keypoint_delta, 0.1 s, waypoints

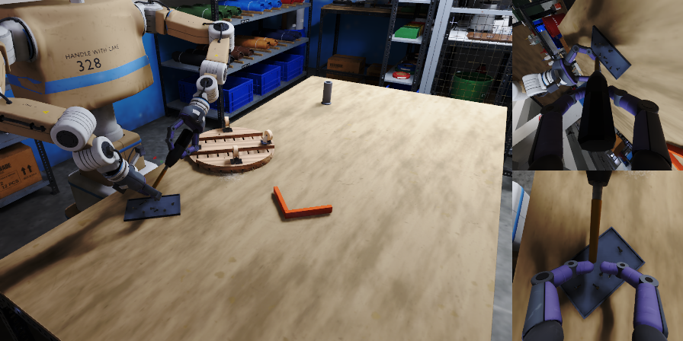R -289 569 819, 30 82 49, 85 0 -52, 8, tips 0 -14 130, 0 11 131. L -228 483 921, -31 51 -80, 56 78 28, 26, tips 0 21 145, 0 -22 145. Base. Camera 606, 0 51 86, 100 0 0

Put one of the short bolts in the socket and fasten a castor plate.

R500499500496501502504501498t500499500i500499500 L499499499492489497508512505t500468484i500546471 B500500500
